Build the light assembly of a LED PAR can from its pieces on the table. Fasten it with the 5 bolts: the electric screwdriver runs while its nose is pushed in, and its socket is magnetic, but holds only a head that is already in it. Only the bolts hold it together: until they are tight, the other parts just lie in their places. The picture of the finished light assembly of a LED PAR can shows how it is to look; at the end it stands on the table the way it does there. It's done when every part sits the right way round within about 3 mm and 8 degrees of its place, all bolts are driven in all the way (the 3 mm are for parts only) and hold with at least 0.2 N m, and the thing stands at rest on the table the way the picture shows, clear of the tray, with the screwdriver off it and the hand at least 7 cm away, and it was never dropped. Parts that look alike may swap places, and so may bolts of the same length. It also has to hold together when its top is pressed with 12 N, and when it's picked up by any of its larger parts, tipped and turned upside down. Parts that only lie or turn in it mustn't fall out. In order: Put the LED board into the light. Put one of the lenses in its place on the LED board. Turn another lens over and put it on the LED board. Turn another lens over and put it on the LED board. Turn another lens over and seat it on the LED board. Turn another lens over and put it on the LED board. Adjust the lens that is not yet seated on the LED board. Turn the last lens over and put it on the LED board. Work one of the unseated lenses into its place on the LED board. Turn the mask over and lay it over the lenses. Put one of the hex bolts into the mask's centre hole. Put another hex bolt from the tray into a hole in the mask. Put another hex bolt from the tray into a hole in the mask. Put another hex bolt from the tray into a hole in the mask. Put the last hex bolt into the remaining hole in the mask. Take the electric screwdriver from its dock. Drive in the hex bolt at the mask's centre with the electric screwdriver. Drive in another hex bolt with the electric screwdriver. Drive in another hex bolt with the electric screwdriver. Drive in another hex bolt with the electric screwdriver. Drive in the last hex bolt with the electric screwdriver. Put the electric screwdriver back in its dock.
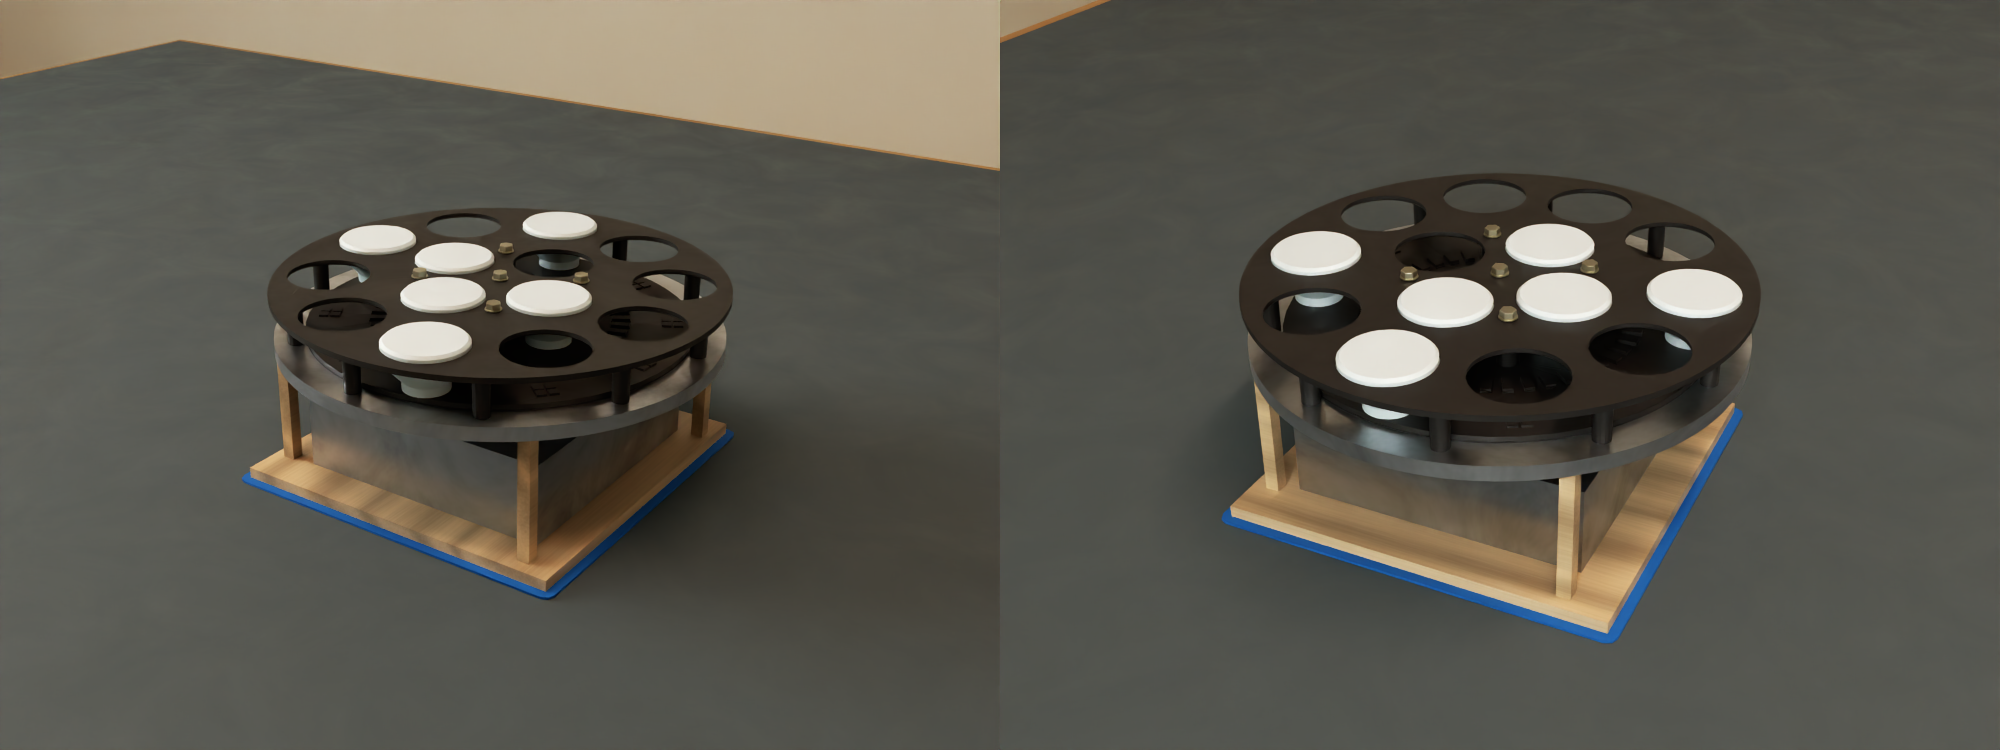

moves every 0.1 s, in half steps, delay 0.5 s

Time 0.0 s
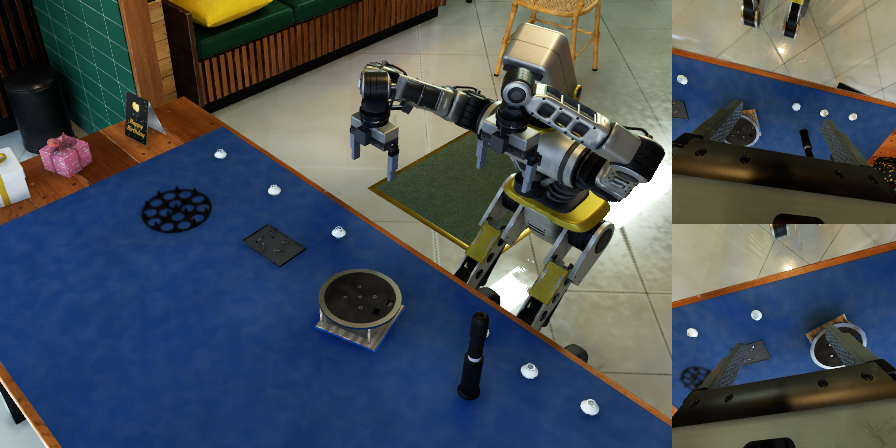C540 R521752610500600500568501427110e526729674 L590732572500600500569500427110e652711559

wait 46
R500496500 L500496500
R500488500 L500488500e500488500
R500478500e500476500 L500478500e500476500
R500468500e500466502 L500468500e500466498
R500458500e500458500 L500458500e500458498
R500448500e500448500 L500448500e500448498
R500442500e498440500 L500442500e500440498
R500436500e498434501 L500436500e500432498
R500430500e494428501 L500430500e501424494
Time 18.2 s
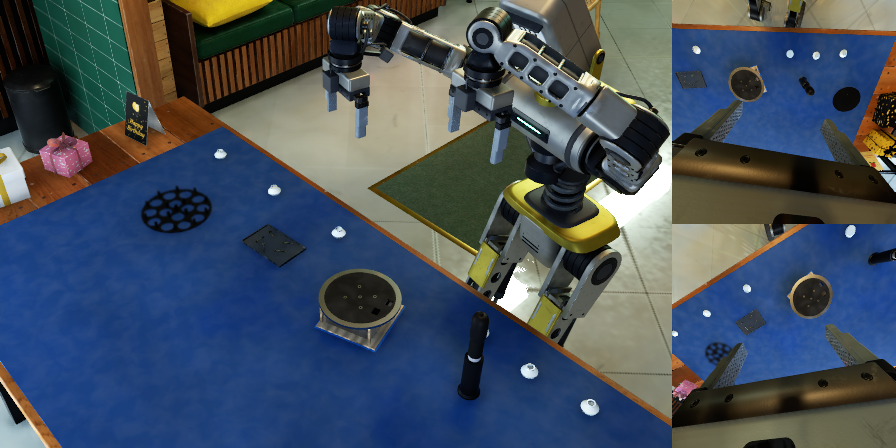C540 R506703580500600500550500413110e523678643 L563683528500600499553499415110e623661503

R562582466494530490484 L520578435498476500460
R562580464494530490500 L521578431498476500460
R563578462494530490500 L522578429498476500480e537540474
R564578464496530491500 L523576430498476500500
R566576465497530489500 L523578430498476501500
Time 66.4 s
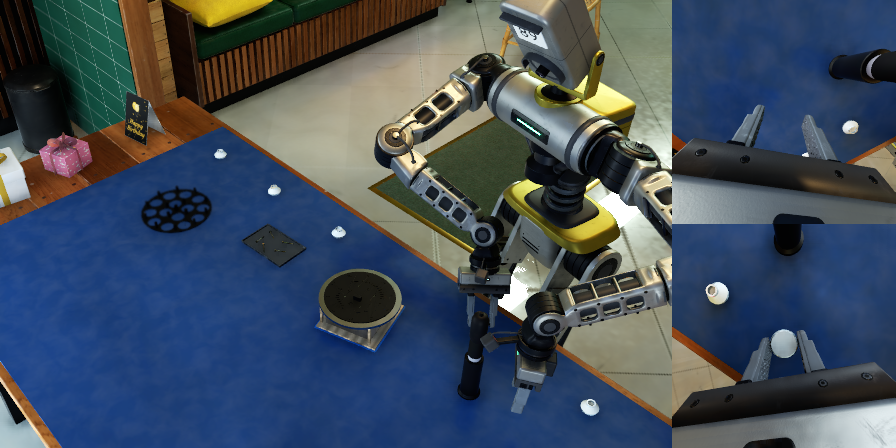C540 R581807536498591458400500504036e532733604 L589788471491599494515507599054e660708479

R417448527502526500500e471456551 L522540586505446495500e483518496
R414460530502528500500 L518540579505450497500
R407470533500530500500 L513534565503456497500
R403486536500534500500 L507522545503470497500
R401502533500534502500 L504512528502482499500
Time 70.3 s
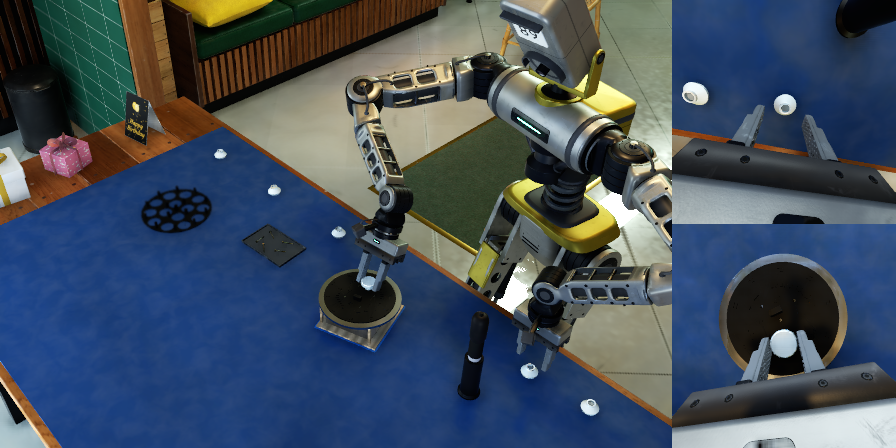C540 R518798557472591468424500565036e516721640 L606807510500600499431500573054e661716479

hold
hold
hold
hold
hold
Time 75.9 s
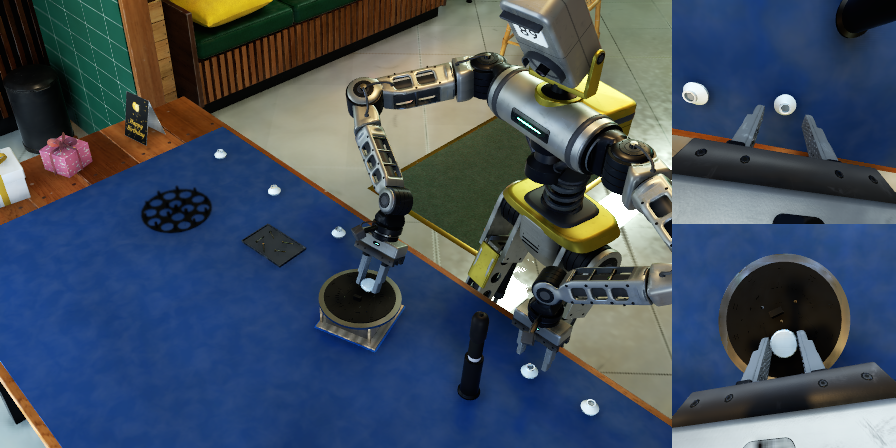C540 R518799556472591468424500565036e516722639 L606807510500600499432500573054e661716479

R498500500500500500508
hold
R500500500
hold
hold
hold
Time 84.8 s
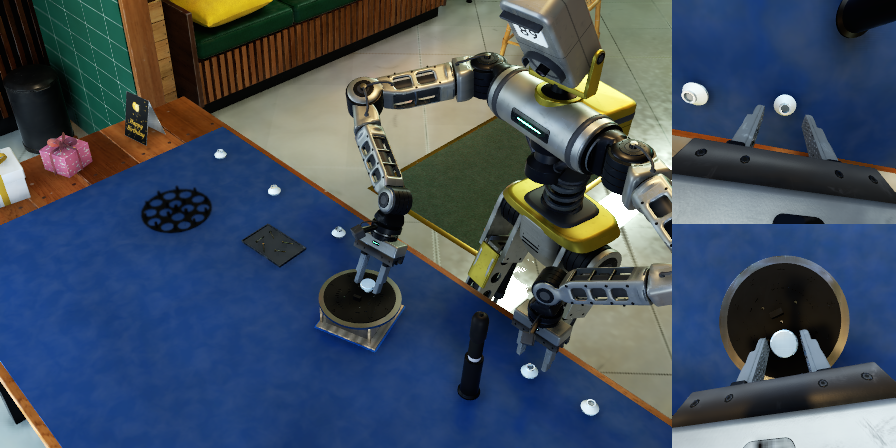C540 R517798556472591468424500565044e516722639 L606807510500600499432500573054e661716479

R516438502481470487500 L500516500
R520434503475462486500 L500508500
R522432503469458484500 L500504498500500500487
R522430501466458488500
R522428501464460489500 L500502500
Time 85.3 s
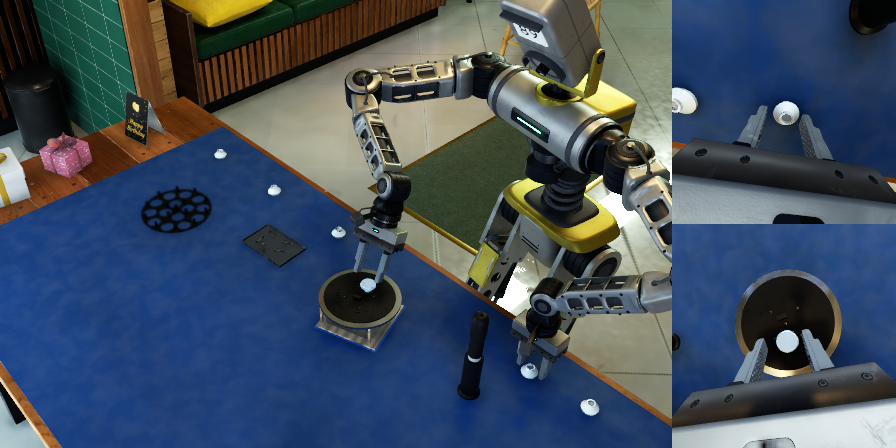C540 R518788556476590464421503561054e515717642 L606815509500600499432500573046e658720479

R526428504461462490500
R525428506456464493500
R526428504454466495500
R524426504453468497500
R523424506451470498500
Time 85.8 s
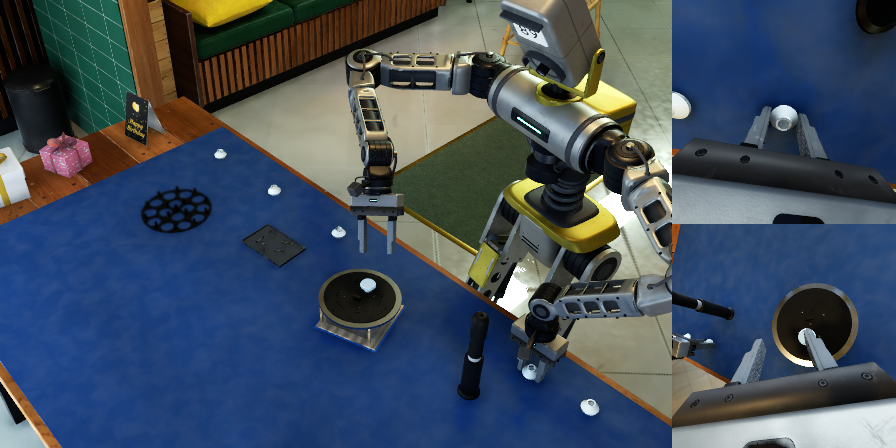C540 R523770556503580440407524528054e516713660 L606817509500600500432500573036e657721479

R525422508449474500500
R522422510449476500500
R520422509446480501500
R518422509444484501500
R518424509446488501500e515550498
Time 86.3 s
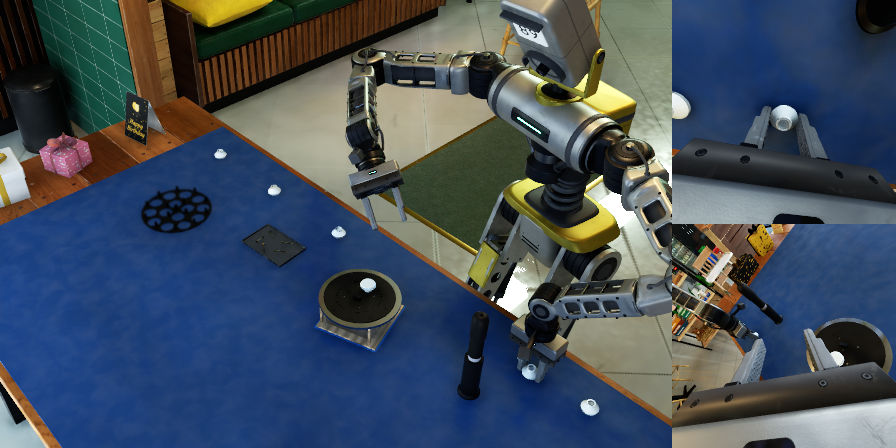C540 R530751557530551419406533486054e520720674 L606817509500600500432500573036e657721479

R514432510450492502500
R512446509458494502500
R509464506471496499500
R505480503484498500500
R502492500492498500500
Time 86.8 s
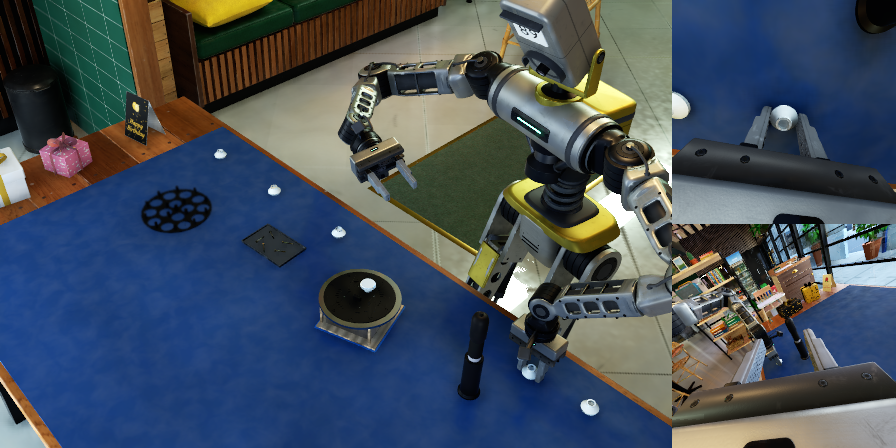C540 R535730560546510412412517456054e525734678 L606817509500600500432500573036e657721479

hold
R500500500
hold
hold
hold
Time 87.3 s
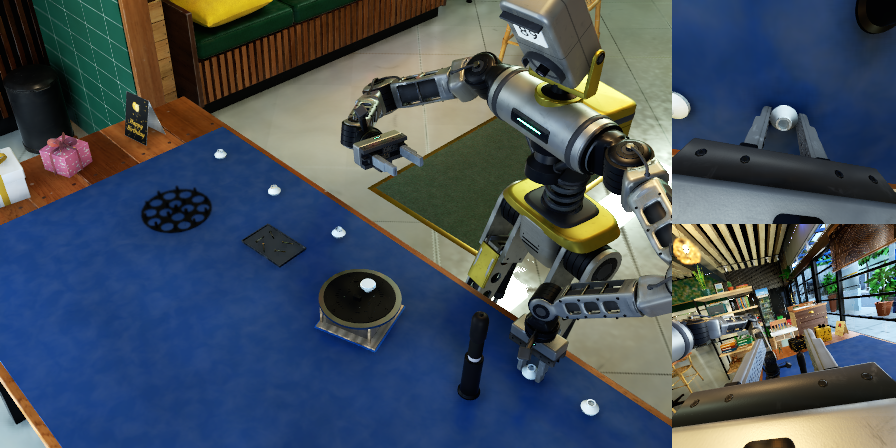C540 R538717562550482415414500449054e528743677 L606817509500600500432500573036e657721479

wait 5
L500496500
L500492500
L502482500
L502472500
L499462504
L494456507503500503500
L485444513509502506500
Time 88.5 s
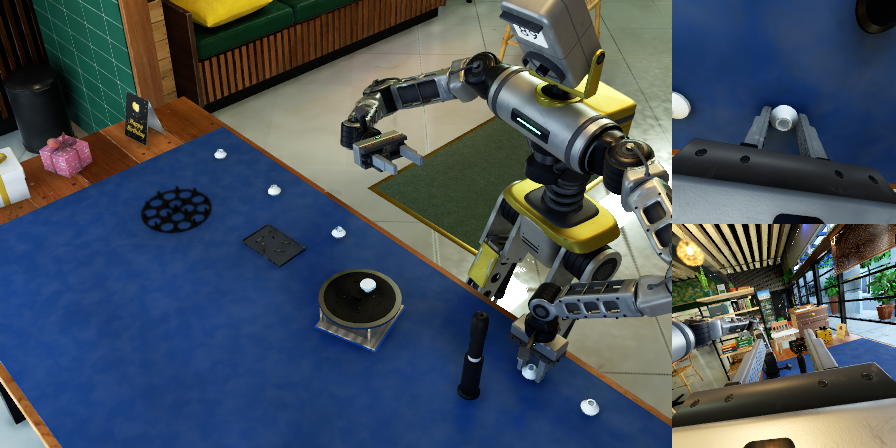C540 R538717562551481416414500448054e528744676 L606817509500600500432500573036e657721479

L479432519515502508500
L471420528520502511500
L464410537523504514500
L461406542527504517500
L461406542529504517500
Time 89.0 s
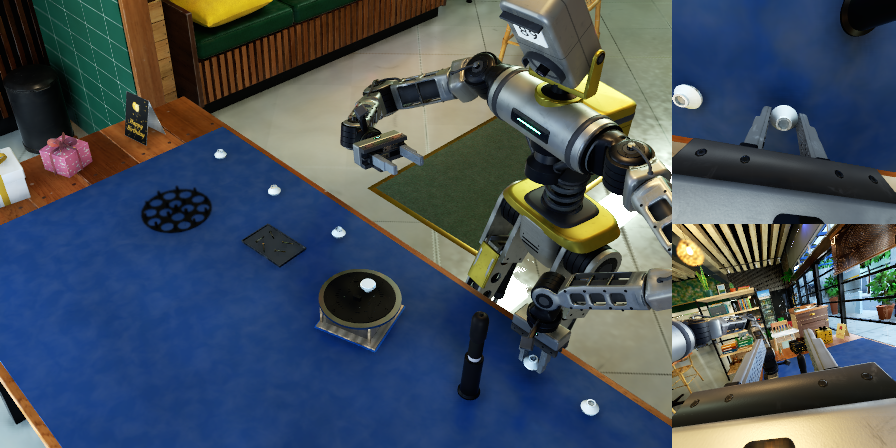C540 R538717562551481416414500448054e528744676 L606809510499600500432499573036e661718480

L464404538529504517500
L466402537527504517500
L460404538528504519500e504482501
L450410537534504521500
L443422540537504524500
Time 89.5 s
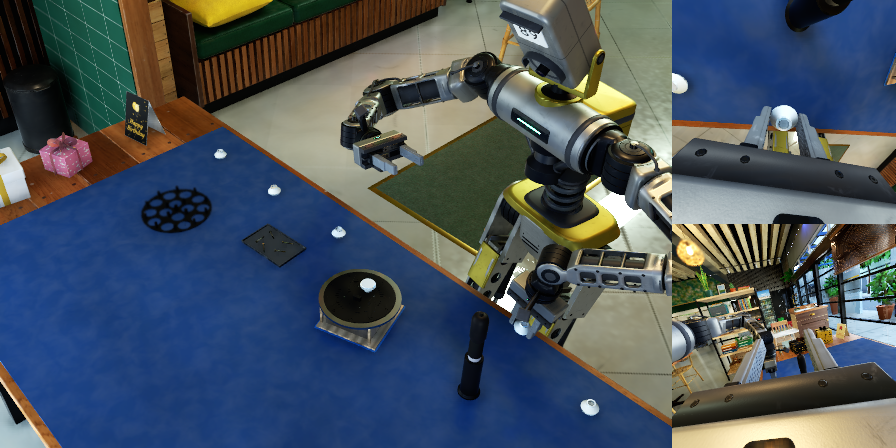C540 R538717562551481416414500448054e528744676 L598787518488597519435478573036e668714481

L441432541540504528500
L436438544542504531500
L431440547544504531500
L429440546545504534500e461504490
Re498504501 L432440543545502534500
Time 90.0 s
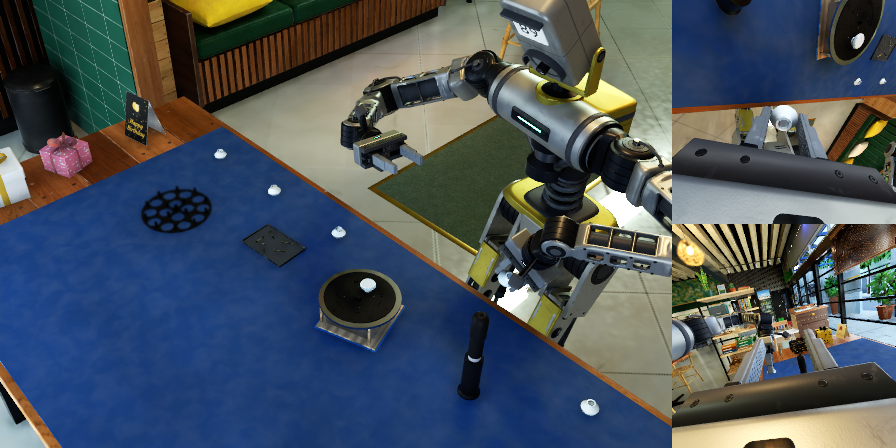C540 R538716562551481416414500448054e529743676 L587762528473586544444449565036e670710482

L434440542545502534500e453520491
L432438543545502534500
L430434541545500536500
L437438540545500534500
L442442535542498531500
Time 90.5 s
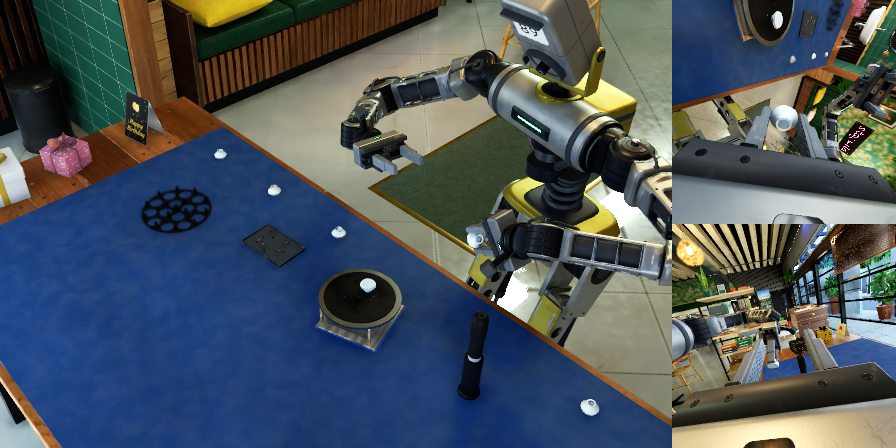C540 R538717562551481416414500448054e529742676 L569745540456553573465415540036e663711480

L447448530538498528500
L462460522530500522500
L474474514519500515500
L486486507509498506500
hold
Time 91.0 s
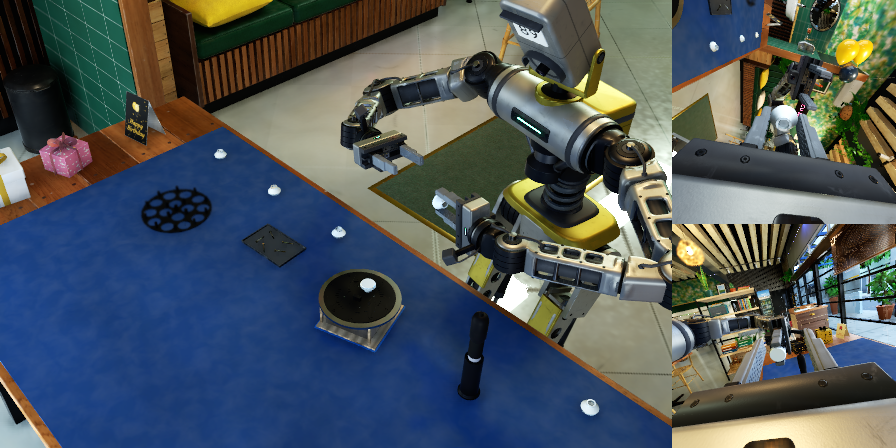C540 R538717562551481416414500448054e528743676 L552728551449505586495400503036e647720478

L500500500502500500500
hold
L500500500
hold
hold
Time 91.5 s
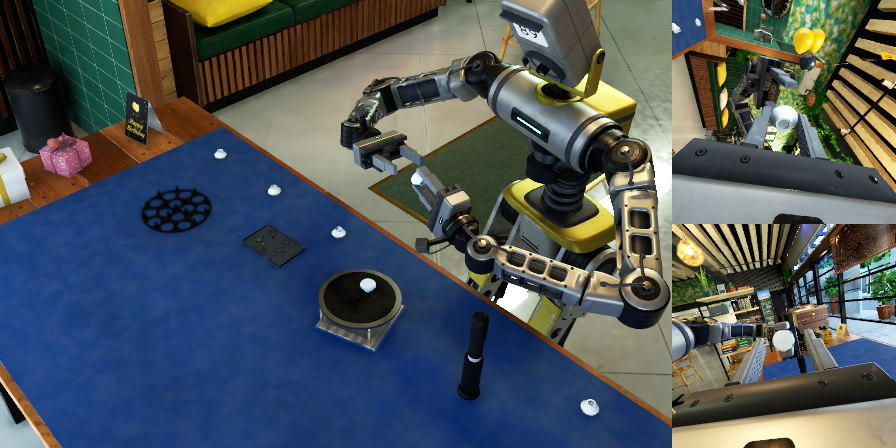C540 R538717562551481416414500448054e528743676 L542719556450477583512403480036e636733482

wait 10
R503502497
R506502491
R514504485
R517504481500500500492
R518506478
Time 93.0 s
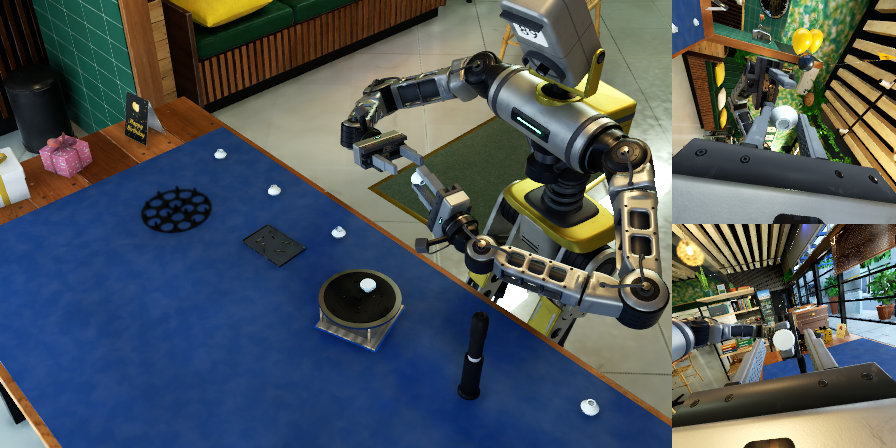C540 R538717562551481416414500448054e528743676 L542719556450476583512403479036e636734482

R518506476
R516506477
R513502482
R507502489
R503502495
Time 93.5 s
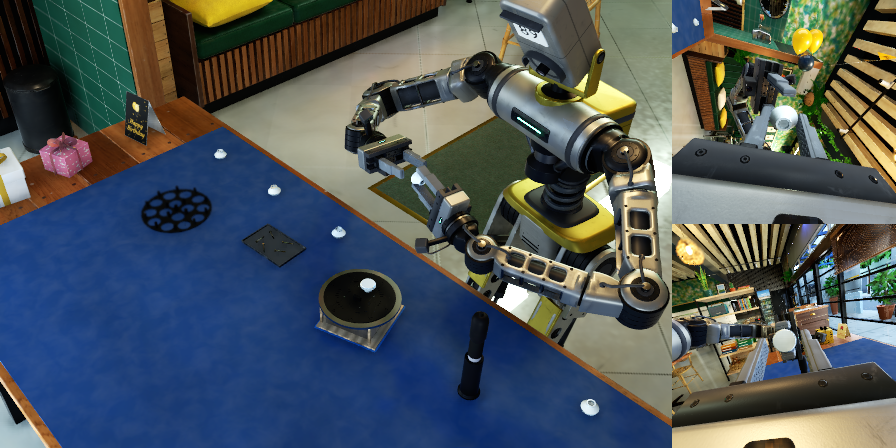C540 R541718559551481416414500448046e528744674 L542719556450476583512403479036e636734482

hold
hold
R498500500500500500487
hold
hold
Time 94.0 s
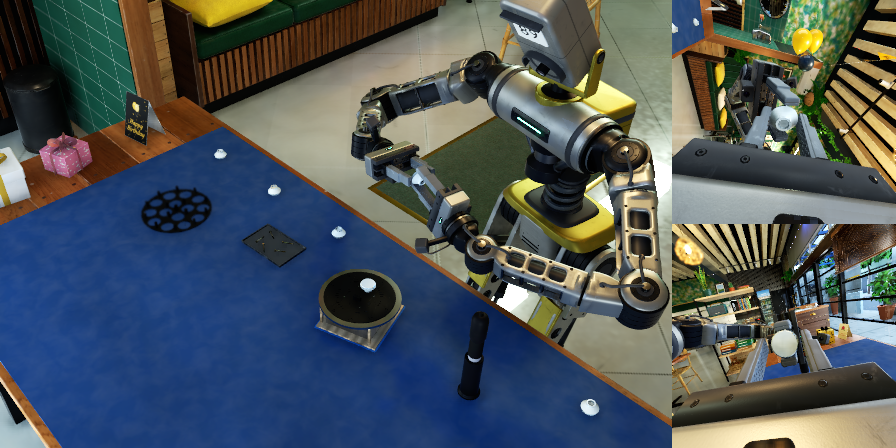C540 R544719554551481416414500448046e527746670 L542719556450476583512403479036e636734482

hold
hold
hold
hold
hold
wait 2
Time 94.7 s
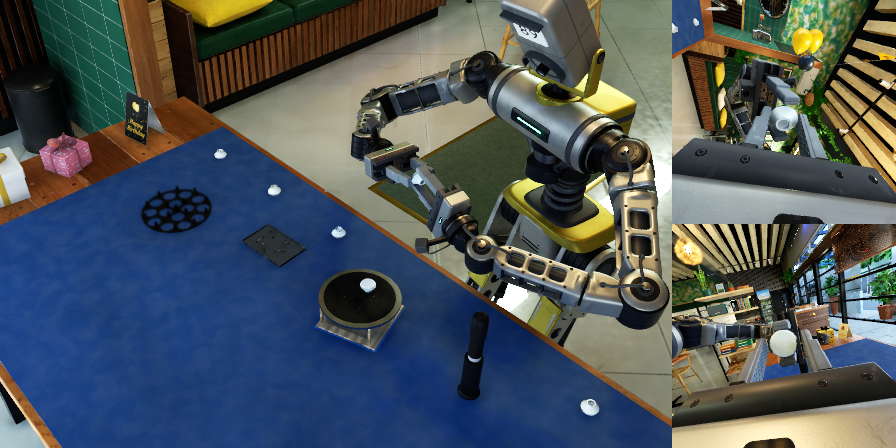C540 R544719554551481416414500448046e527746669 L542719556450476583512403479036e636734482

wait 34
L500500500500500500515
L500500500500500500514
hold
R500498502 L503502497
R497498505 L504502493
R493496513 L508504485
R489496520 L513506481498500500500
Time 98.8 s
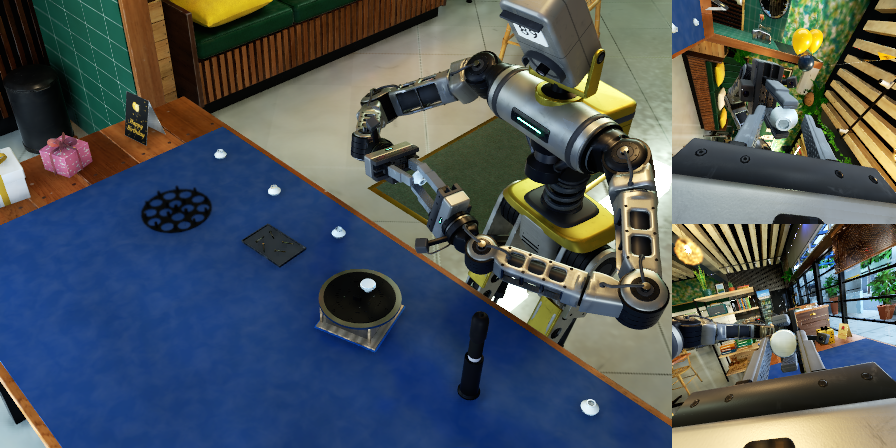C540 R544719554551481416414500448036e527746669 L542719556450476583512403479050e636734482

R487502521503500503500 L521514474496500499500
R483510520508500508500 L528522472493500496500
R476528513517498516500 L538536470485500492500
R472548504525498525500 L551552469478502488504
R470564497534496531500 L563566468471500483500
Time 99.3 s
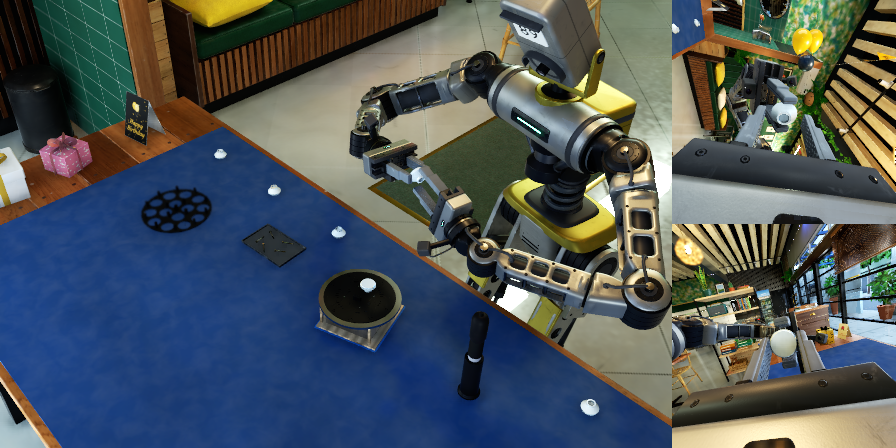C540 R543718556551481416414500448036e527745671 L543720554450476583512403479050e638734482

R465576491538494536500 L570574466464500479500
R463580493540490539500 L576574465462502478500
R464582495540490539500 L577572463462502478500
R464582497542488539500 L575572463460500478500
R464582497542486539500 L573574462460500478500
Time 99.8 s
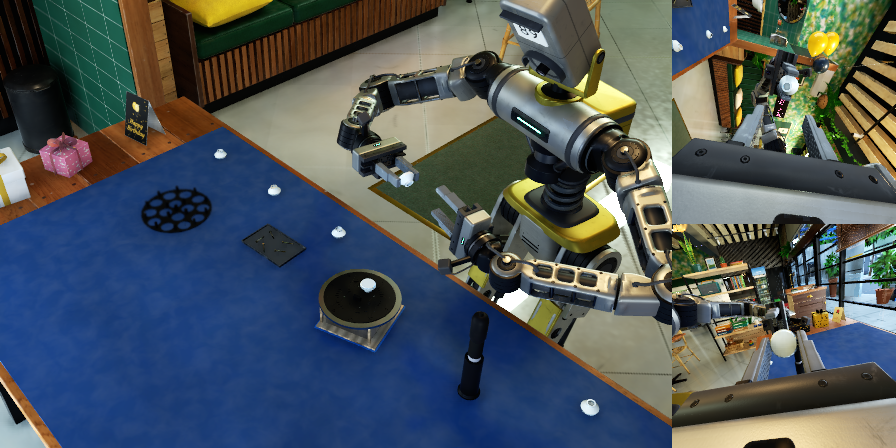C540 R537726559553501415415495447036e526739675 L554729546449491585505400492054e649729480

R464580497542484537500e479464441 L571574456462502478500
R463580499543484535500 L572574450462502478500
R461578499541482533500 L575572444460502478500
R462578497542480531500 L578572443460502478500
R462574497537482526500 L573572440461502476500
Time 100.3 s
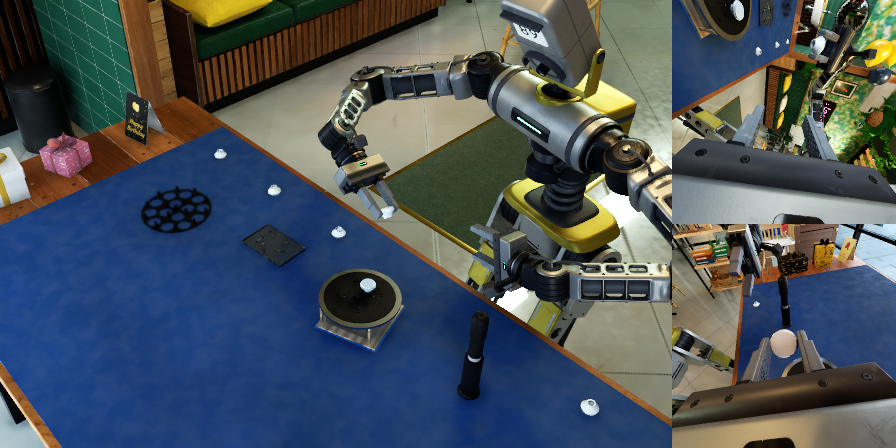C540 R527747558552549430424488436036e519729667 L574749537450531581485405527054e669717482

R464566497528486519500 L569572439461502476500
R469558499518492513500 L569572439460502478500
R474552496510496509500 L571572437460502478500e523492516
R479550495e506514475 L572574435461500476500
R485548494 L570576433461500476500e512496509
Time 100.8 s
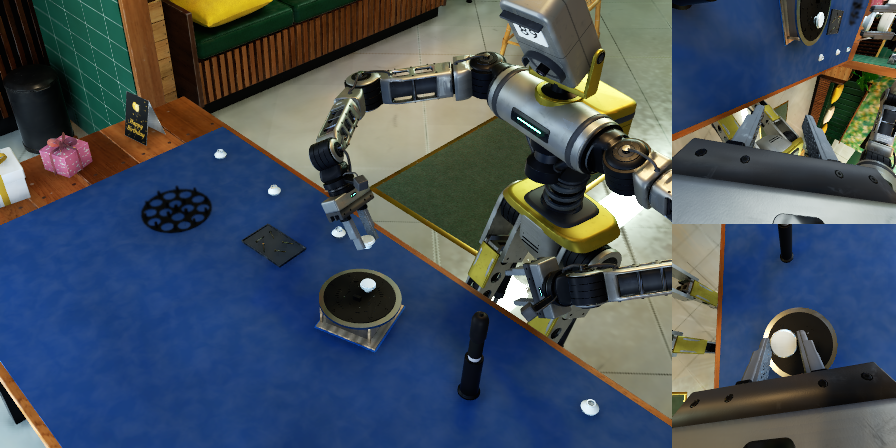C540 R517768557541584464439495421036e516722648 L594768522461566564468425558054e683711488

R489544495e506516485 L571574431460502478500
R490544498 L572570431460502478500e505500503
R493534496 L565560436464502479500
R500538498 L557554442467500482500
R500528498 L543540457475500486500
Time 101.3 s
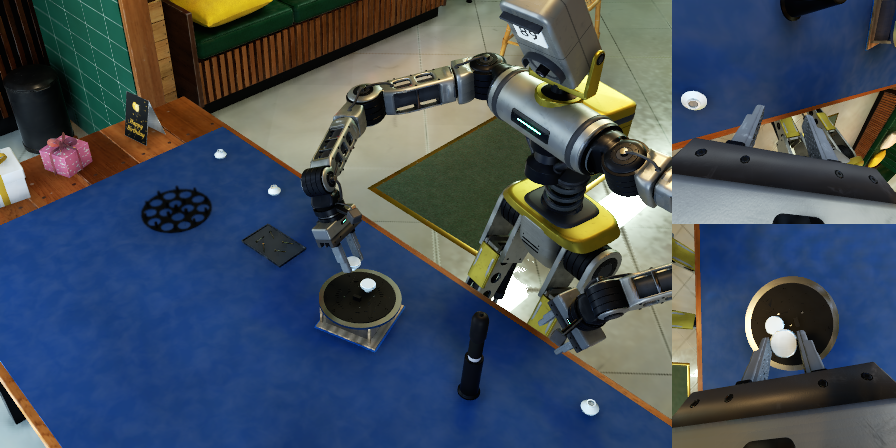C540 R509783556535591477444501417036e517724636 L613787505478591536456458580054e689708492

R504526501 L529526472484500490500
R501518502 L514512485491500494500
R500510502 L505504495
R500504502
hold
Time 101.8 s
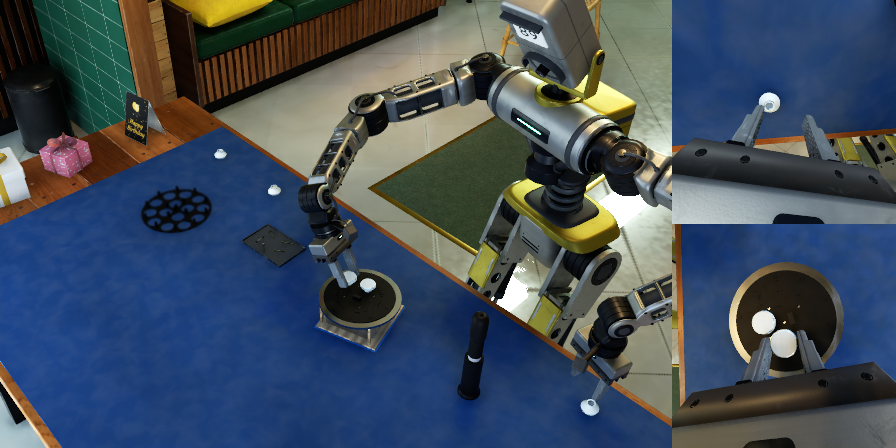C540 R508793556535591477444500417036e518729633 L630804489497600505453494588054e690707492

hold
hold
R500500500
hold
hold
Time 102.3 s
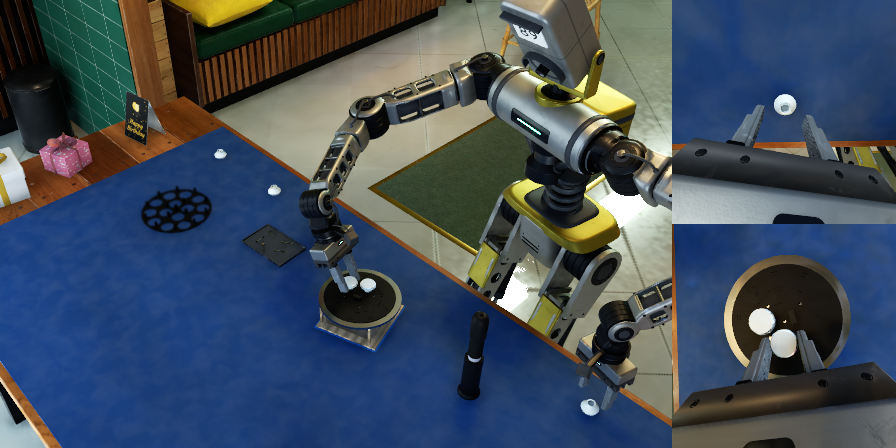C540 R508797556535591477444500417036e519731633 L633807486500600499453501588054e689708492

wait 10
R500502500
R500504498
R500504498
R500504498
R500504500
hold
R498502501
R498504501
R500504500
R500502498
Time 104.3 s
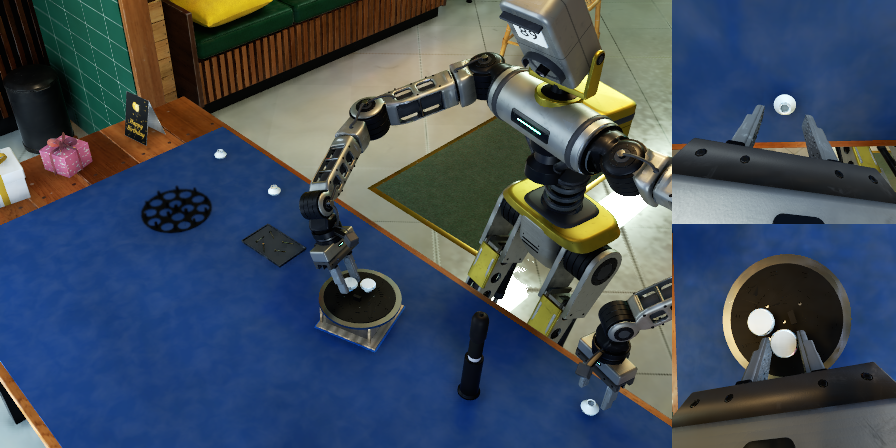C540 R508798556535591477444500417036e519732632 L632806486500600499453501588054e689708492

R500502498
R500502498
R500504500
R500506500
R500500500
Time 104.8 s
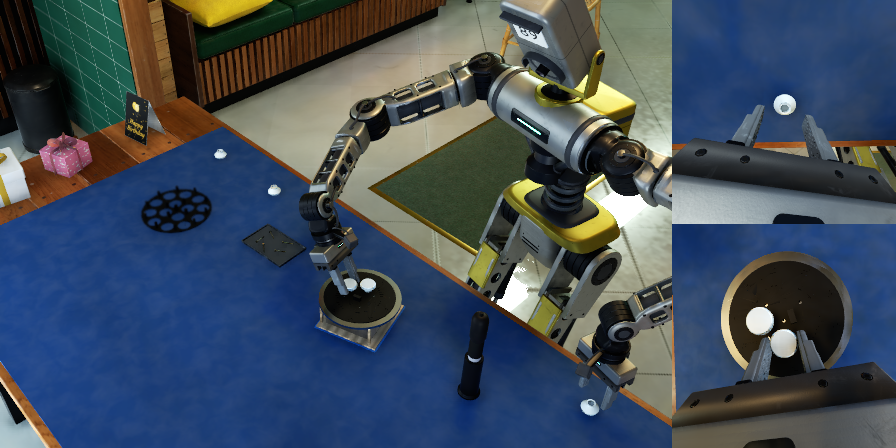C540 R508799556535591477444500417036e519732632 L632806486500600499453501588054e689708492

hold
hold
hold
hold
hold
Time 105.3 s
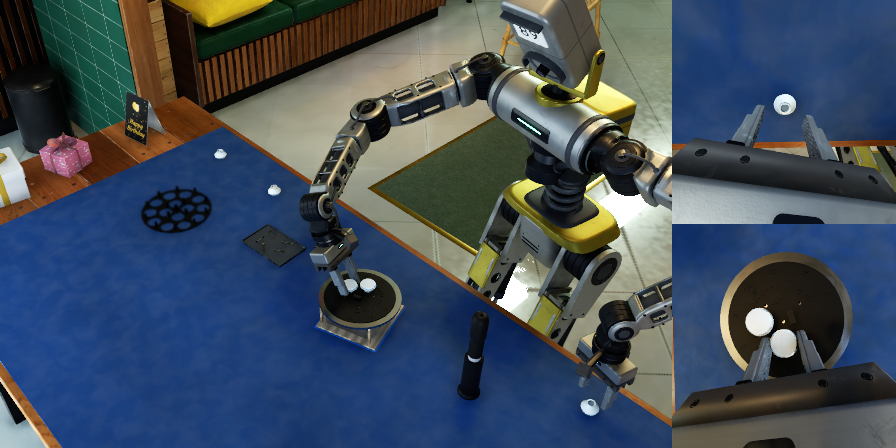C540 R508799556535591477444500417036e520732632 L633806486500600499453501588054e689708492

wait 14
R500502502
hold
R500500502
hold
R499500498
R500500498
hold
R502500500
hold
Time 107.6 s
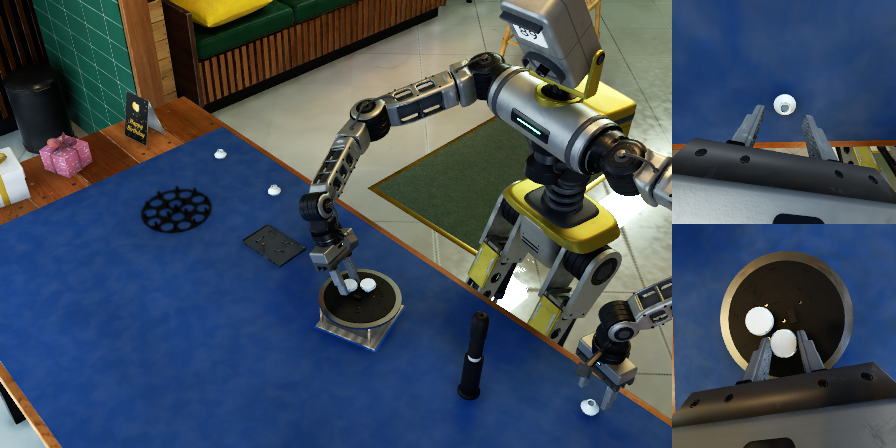C540 R508799556535591477444500417036e519732632 L632806486500600499453501588054e689708492

hold
R498498500500500500508
hold
hold
hold
hold
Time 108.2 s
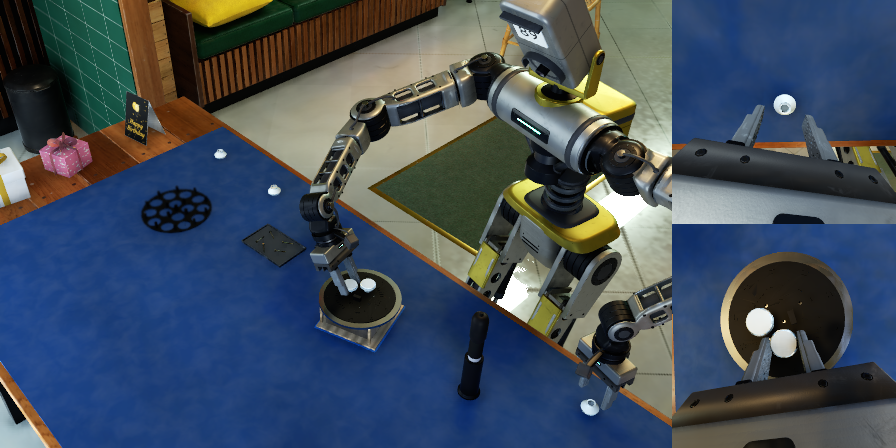C540 R508799556535591477444500417036e519732632 L632806486500600499453501588054e689708492

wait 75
R500496500 L500504500
R500488500 L500510500
R500478500 L500520500
R500468500 L498526501500500500492
R504458501497502497500 L498532501
R510448500491504494510 L500534500
R518438500484508490500 L500526498
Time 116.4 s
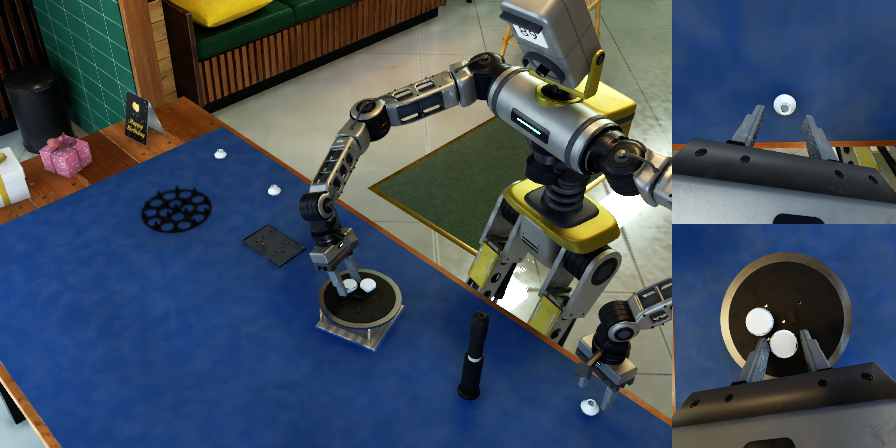C540 R508798556535591477444500417044e519732632 L632807486500600499453501588054e689708492

R527426500475512484500 L500518500
R534418504467516475500 L500512502
R537412507462518470500 L500508502500500500487
R539406508459518467500 L500504500
R541402508459518467500
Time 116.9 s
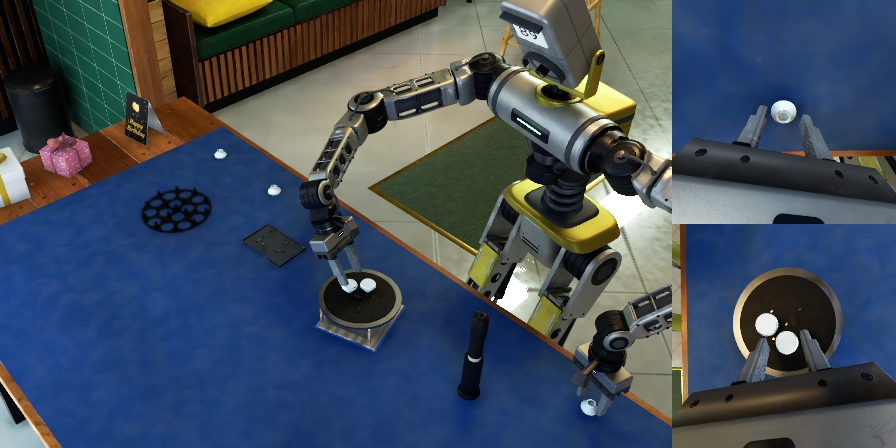C540 R509789556536589474443499418046e518728636 L632814486500600499453501588046e686711489

R541400510459516465500
R541400510460514463500
R541402510460512463500e521518557
R543402510460510461500
R543402510460508461500
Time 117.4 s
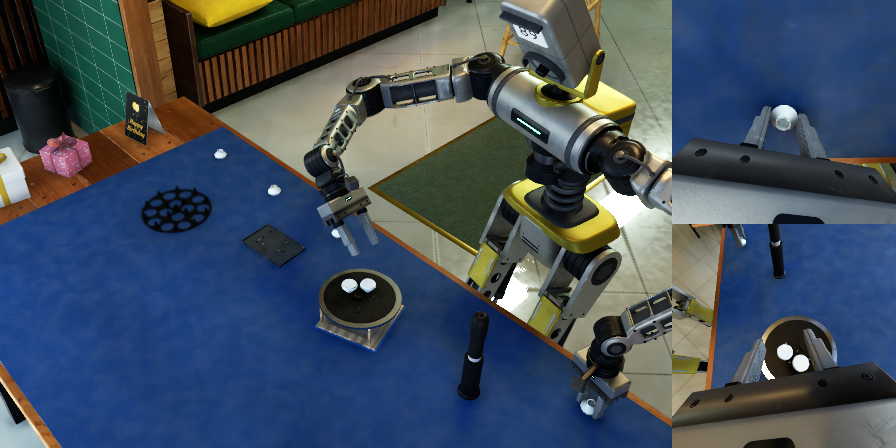C540 R518767557547568443430489429054e517729655 L632817486500600499453501588036e684713488

R540404512460508461500
R534412511463506464500
R529422507468504470500
R521444505477500478500
R513466505487500486500
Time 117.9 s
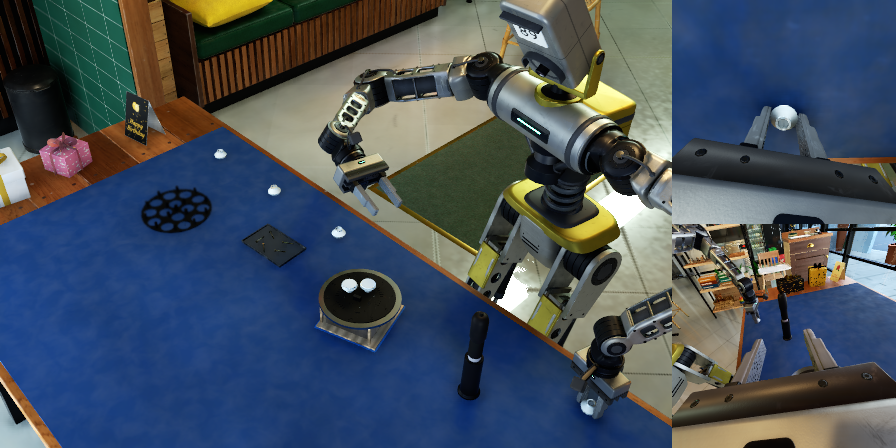C540 R529740560553525419418491443054e522734672 L632817486500600499453501588036e684713488

R506484501494500492500
hold
hold
R500500500
hold
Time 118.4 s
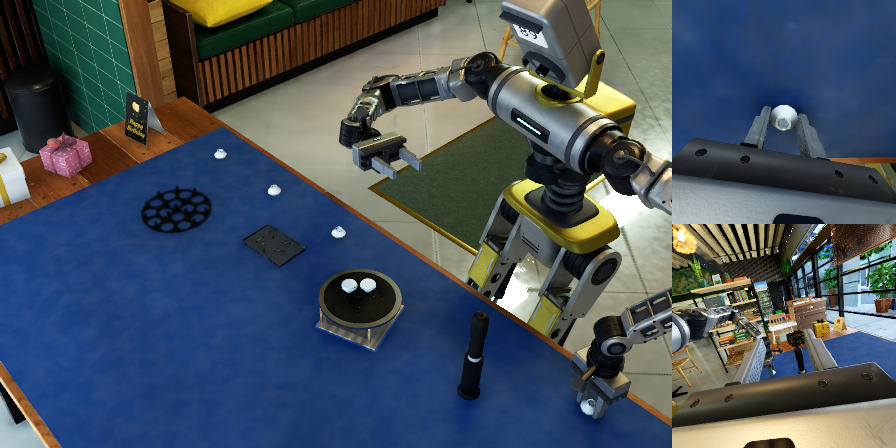C540 R538719562551485415414499449054e528742677 L632817486500600499453501588036e684713488

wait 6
L500496500
L502490499
L500478498
L498468500
L490460506502500500500
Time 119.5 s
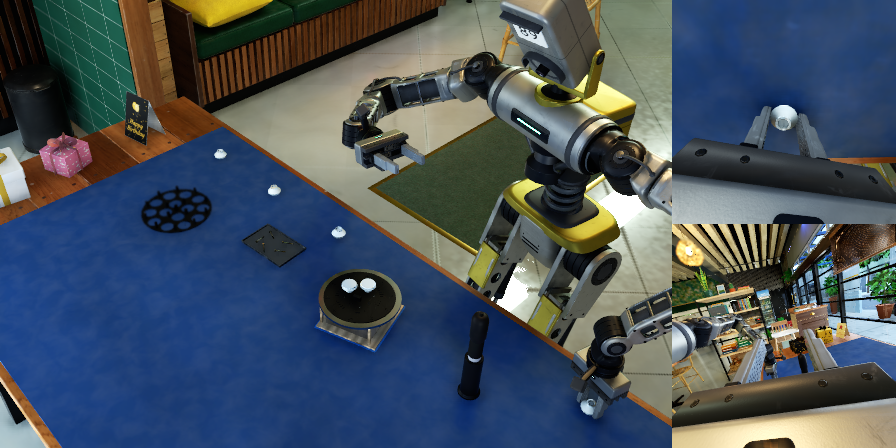C540 R539717562550481416414501449054e528743677 L632817486500600499453501588036e684712488

L481454512505500503500
L467448525509500506500
L454444538513498507500
L441438549515498508500
L431436555518500511500
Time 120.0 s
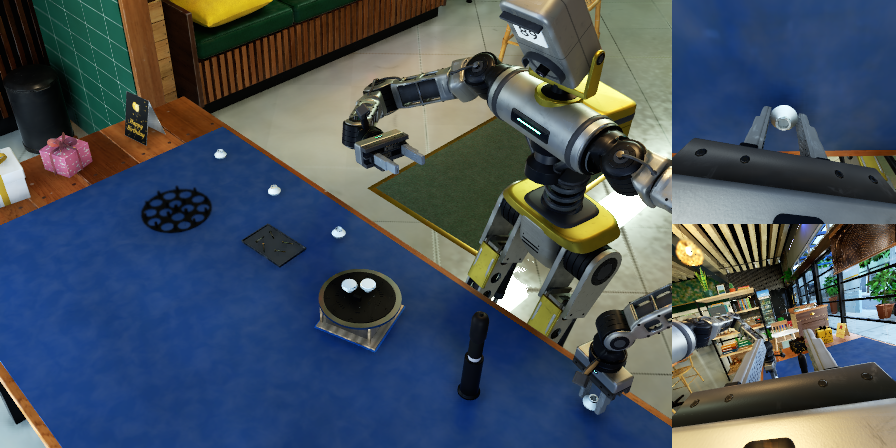C540 R539717562550481416414501449054e528743677 L632812486500600499453501588036e686710490

L428434559518500511500
L430434557520498511500
L431434555520498511500
L427434554520500511500
L425434556518500511500
